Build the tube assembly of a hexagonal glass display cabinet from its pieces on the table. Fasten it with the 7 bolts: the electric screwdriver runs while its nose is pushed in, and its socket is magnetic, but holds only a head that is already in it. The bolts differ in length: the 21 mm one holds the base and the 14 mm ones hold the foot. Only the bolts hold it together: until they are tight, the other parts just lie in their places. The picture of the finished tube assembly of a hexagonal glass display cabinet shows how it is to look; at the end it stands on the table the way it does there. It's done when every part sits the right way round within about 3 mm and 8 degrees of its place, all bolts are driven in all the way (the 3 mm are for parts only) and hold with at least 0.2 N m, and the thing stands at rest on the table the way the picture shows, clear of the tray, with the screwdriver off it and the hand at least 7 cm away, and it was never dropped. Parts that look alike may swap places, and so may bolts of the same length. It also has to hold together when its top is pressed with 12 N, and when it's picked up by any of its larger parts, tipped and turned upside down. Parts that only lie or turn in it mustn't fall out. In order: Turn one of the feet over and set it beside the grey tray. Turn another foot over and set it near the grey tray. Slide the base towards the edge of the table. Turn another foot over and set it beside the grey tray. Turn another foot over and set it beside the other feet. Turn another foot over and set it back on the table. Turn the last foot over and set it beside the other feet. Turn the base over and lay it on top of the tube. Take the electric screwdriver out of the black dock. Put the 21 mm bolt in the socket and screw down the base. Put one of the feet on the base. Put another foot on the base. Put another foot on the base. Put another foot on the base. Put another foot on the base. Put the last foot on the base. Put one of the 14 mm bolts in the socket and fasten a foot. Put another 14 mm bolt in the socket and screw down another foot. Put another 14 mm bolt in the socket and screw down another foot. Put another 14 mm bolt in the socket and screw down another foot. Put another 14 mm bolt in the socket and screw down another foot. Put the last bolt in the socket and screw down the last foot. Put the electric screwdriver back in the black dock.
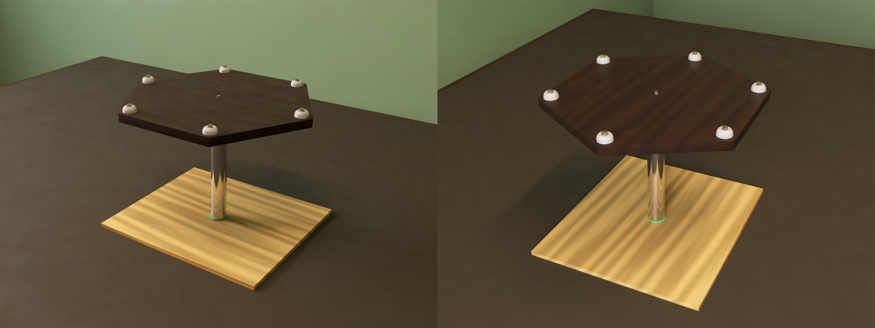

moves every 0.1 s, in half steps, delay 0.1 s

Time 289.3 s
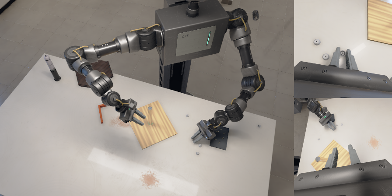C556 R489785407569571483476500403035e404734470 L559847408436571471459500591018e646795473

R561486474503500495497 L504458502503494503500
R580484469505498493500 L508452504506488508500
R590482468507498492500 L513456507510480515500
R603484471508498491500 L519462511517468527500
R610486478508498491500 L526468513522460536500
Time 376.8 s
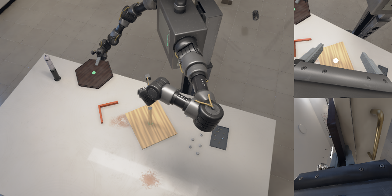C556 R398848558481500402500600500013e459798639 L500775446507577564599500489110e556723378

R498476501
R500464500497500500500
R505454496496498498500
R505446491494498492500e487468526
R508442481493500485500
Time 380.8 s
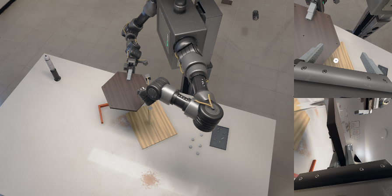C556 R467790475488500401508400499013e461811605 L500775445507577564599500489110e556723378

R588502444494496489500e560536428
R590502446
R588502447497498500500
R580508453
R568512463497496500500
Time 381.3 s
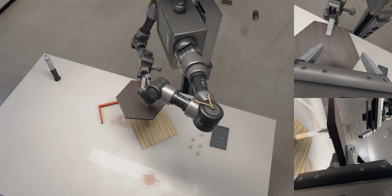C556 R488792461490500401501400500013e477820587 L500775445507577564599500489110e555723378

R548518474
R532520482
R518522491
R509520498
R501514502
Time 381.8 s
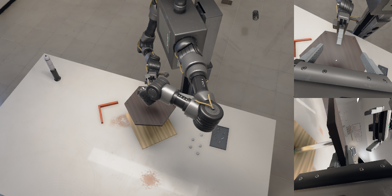C556 R498797455491500400500400500013e488824581 L500775445507577564599500489110e556723378

R500510503
hold
R500500503
hold
hold
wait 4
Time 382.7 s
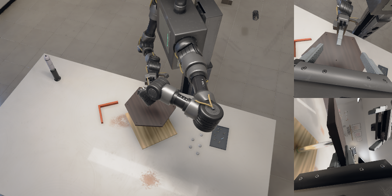C556 R497799456491500400500400500013e488824582 L500775445507577564599500489110e556723378

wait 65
R500498500
R500500500
R499504498497502500500e499498498
R499506498
R499506498
hold
R500500500
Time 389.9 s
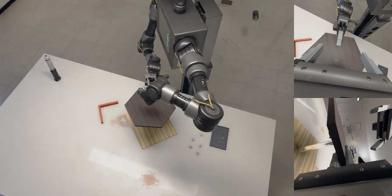C556 R497801455490500400500400500013e488824582 L500775445507577564599500489110e556723378

hold
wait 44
R500498503
R500500503
hold
R500502500
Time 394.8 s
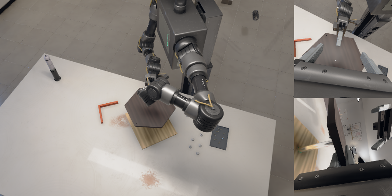C556 R497801455490500400500400500013e488824582 L500775445507577564599500489110e556723378

R500502500
R500502500
R500502500
R501502502
R501498502
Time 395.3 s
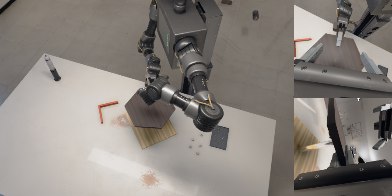C556 R497802455490500400500400500013e488824582 L500775445507577564599500489110e556723378

hold
hold
hold
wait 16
R498498501498500501537
R498500501500500500500
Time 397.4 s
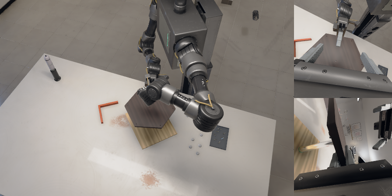C556 R497802455490500400500400500013e489824583 L500775445507577564599500489110e556723378

hold
hold
hold
hold
hold
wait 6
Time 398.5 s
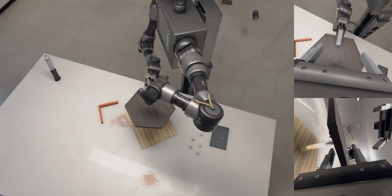C556 R497802455490500400500400500050e488824583 L500775445507577564599500489110e556723378

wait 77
R501498502 L500496500500498500500
R502498509 L496488498501494502500
R502498519 L489476496505488503500
R504500533 L478458495509478505500
R504502543 L468442492513468507500
R506502552 L460434486518460509500
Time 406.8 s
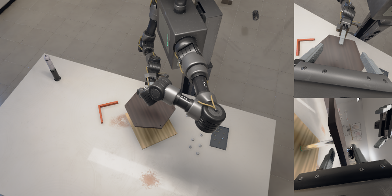C556 R497802459490500400500400500050e489825586 L498770445500575566600502497110e559726378

R507500556500502500530 L454436481523452512500
R505500560 L447448479527448511500
R499498560501500502500e495500558 L444464476530448512500
R488496556502502512500 L441486475533450512500
R470494552502504522500 L443502477534452514500
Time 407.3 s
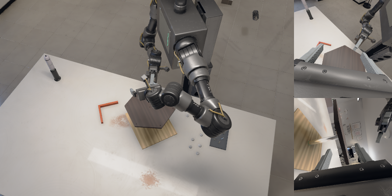C556 R499802473489500401501400500074e490826599 L486756440465559573592507538110e568742379

R448494544505508537500 L450516479533458512500e536588525
R429490539507512551500e457480540 L462522482528466509500
R417486534509514559500 L474522487519476505500
R410484532512514562500 L484516493511486504500
R411486530515514563500 L490510498505494503500
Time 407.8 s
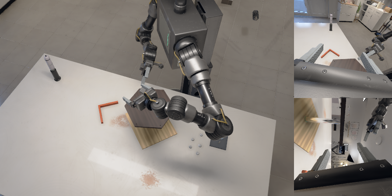C556 R485800484482500402534406493080e482823610 L475759435438537569574501567110e575761385

R414488531515514563500
R415488532516514561500 L500500500
R412488535517516563500
R414490536522516565500
R414492536522516565500e465470533
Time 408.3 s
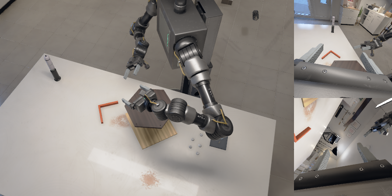C556 R463797492470501405576440476080e473816618 L474760434435534568573500569110e576764386

R416492539525514562500
R417492544525516562500
R418494548527516563500
R419496550529516561500
R419496550531516560500
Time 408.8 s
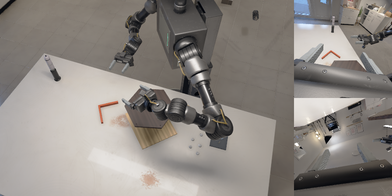C556 R442795502457500410590495457080e465809627 L474760434435534568573500569110e576764386

R422498547532516559500
R428498545532514556500
R432498547533514553500e481470531
R432500550536514554500
R430504554538516554500
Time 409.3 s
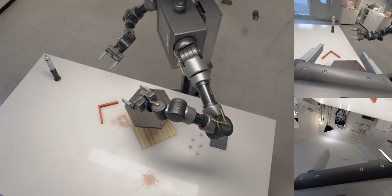C556 R423794514446500416573550453080e461801636 L474760434435534568573500569110e576764386

R432504555540516553500
R434504556540516553500
R436506554543516553500
R437508556544516552500
R438506557546516550500
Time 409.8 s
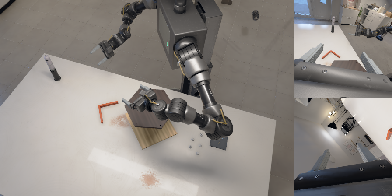C556 R407796528435500424534590471080e460795644 L474760434435534568573500569110e576764386

R441506558547514549500e494472525
R444508558546514548500
R448510557545514543500
R450512559547516542500
R448510563550516542500
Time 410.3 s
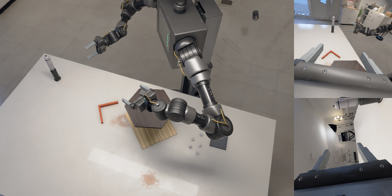C556 R392798542426500433492599509080e459789650 L474760434435534568573500569110e576764386

R449512567552516543500
R451510570554514541500e498474523
R454512570554514538500
R454514570556516537500
R456518569557516536500
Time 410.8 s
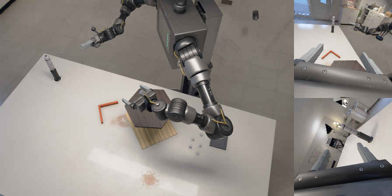C556 R380800559418500443463576554080e459784655 L474760434435534568573500569110e576764386

R457518571557516536500
R458518572558514533500
R464516570554514528500
R467516565550514527500
R474516554544512523500
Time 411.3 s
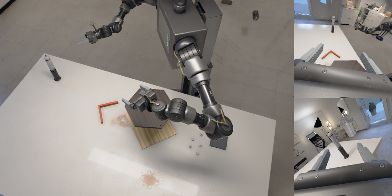C556 R369805577411500454456528585080e460781659 L474760434435534568573500569110e576764386

R480512539533508515500
R489506524520506509500e497490503
R494502512
hold
hold
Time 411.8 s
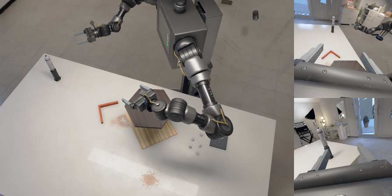C556 R365807586408500460460500592080e460779659 L474760434435534568573500569110e576764386

hold
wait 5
R501500494 L503500497500498500500 B500500507
R494500474502496499500 L515500490500496500500 B500500523
R488500438500490500500 L535500477500490500500 B500500541
R486496413500486500500 L550500467500488500500 B500500551
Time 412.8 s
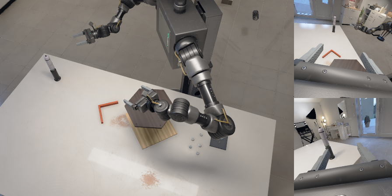C556 R363808579410500457457500590080e456780656 L478760432433534565570500572110e582765387

R493498421500488500500 L547502472500488500500 B500500550
R498498466 B500500539
R501502520500504500500 L489498509500502500500 B500500522
R498502568500510500500 L458496521499510498500
R499502585500512500500 L445498524499514498500
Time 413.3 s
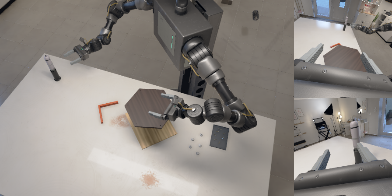C556 R359807537421500438438500579080e436782633 L503760418420534549552500585110e609772399

R500500570500510500500 L457500520500510500500
R502498537 L478500510501506502500
R501498514 L494500502
R502500506500502500500 L497500500
hold
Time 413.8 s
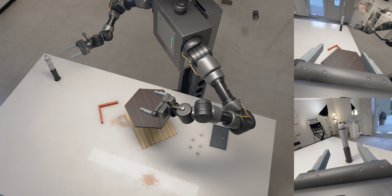C556 R359807550418500443443500582080e440780641 L494760422424534555558500581110e604765393

hold
hold
hold
hold
hold
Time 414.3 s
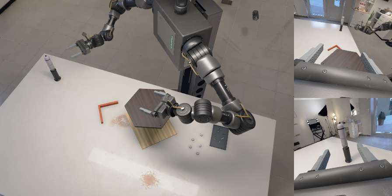C556 R359807551417500444444500583080e440780641 L494760422424534555558500581110e604765393

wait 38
R497500500
R491502495
R479504486
R461508475
R450512466
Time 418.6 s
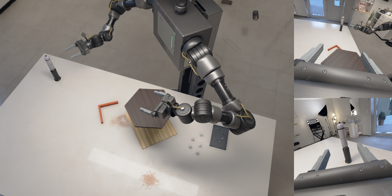C556 R357808550417500444444500583080e439781639 L494760422424534555558500581110e604765393

R444514463
R451512465
R463508473
R477506485
R489504493
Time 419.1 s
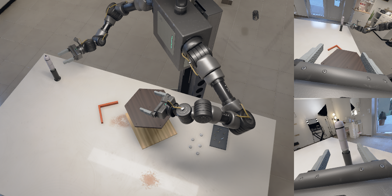C556 R345811542417500444444500583080e435784627 L494760422424534555558500581110e604765393

hold
R500500500
hold
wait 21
R499500498500498500470
R493502495
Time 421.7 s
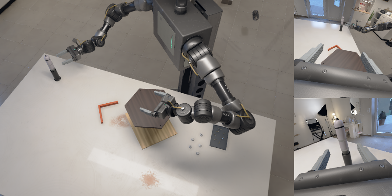C556 R344811541417500444444500583080e434784626 L494760422424534555558500581110e604765393

R483506488500500500500
R470512478
R456516471
R450514466
R448510467
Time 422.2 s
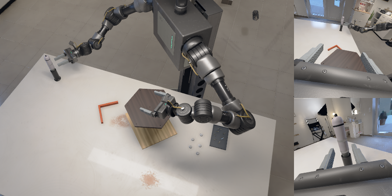C556 R337814536417500444444500583050e432786619 L494760422424534555558500581110e604765393

R455506472
R463504476
R469502481
R476502486
R484500490
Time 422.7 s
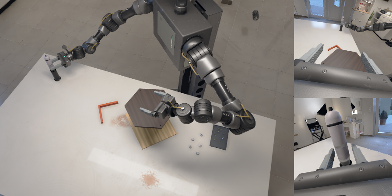C556 R327815530417500444444500583050e429787604 L494760422424534555558500581110e604765393

R489500493
hold
hold
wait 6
R500500500500500500460
R500500500500500500460
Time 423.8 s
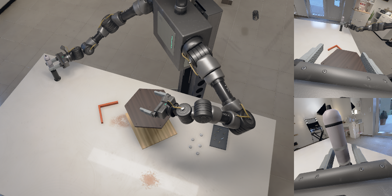C556 R325815529417500444444500583050e428787600 L494760422424534555558500581110e604765393

R500500500500500500460
R500500500500500500461
hold
hold
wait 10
R500492503e497488500 L498492501
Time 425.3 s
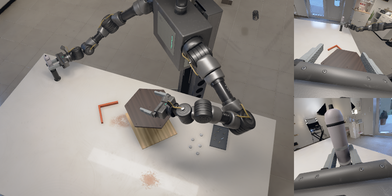C556 R325815528417500444444500583034e428787600 L494760422424534555558500581110e604765393

R500478503e497476500 L498478501
R500460503e498460501 L501462502e500464500
R500446500e499450498 L504450502e500452500
R502436499e499440498 L503442500e500442500
R502428499e500432497 L502436499e500434500
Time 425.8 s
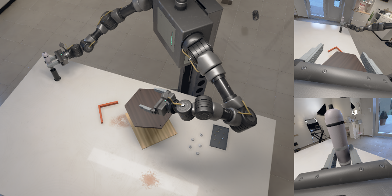C556 R325809529417500444444500583034e428780600 L494753422424534555558500581110e603758393

R500426500e503428497 L500430500e500428503
R501424502e507426492 L501428502e498426504
R503426500e510426487 L501430502e498428507
R503432500e515428483 L503434500e496434508
R503442500e516436479 L502444499e496442511
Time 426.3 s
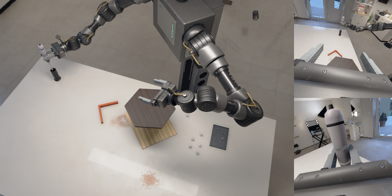C556 R325790528417499444444500583034e426764602 L494734422424534555558500581110e604741392

R503454503e521448478 L500456500e496454511
R503466503e521462478 L500470500e494468512
R503482503e519478479 L501484502e496482511
hold
hold
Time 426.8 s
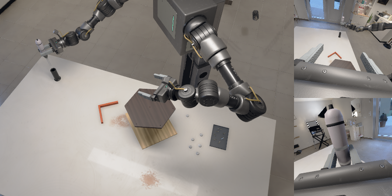C556 R325782529417500444444500583034e427753601 L494726422424534555558500581110e604731392

hold
hold
R500496500
hold
hold
hold
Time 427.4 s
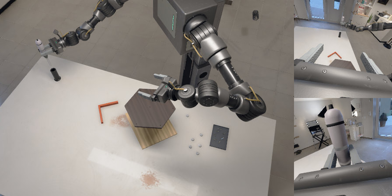C556 R325782529417500444444500583034e428753600 L494726422424534555558500581110e604731393

hold
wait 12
L496508501
L487518500
L470536501
L456552502
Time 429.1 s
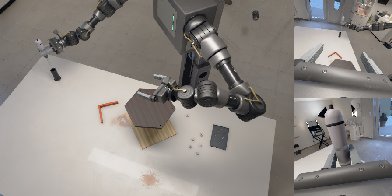C556 R325782529417500444444500583034e428753600 L492728422424534555558500581110e603731393

L444566504
L438574506e466450471
L441564509
L451544509e457472476
L456528510e454530488
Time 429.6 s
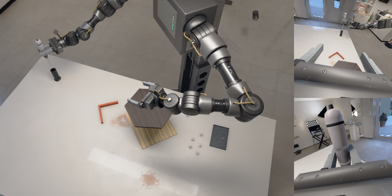C556 R325782528417500444444500583034e428753600 L479743424424534556559500581110e596721386

L454520514
L440518525500498500500
L419518537
L404516547500498500500
L398512549
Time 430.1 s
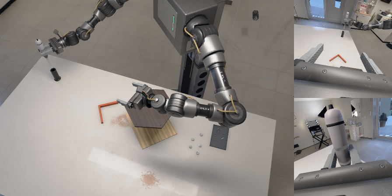C556 R325781528417500444444500583034e428753601 L464749429423534555558500581110e580736385

L398508549498496501500
L397506550
L398508549
L400510548500496500500
L401512546
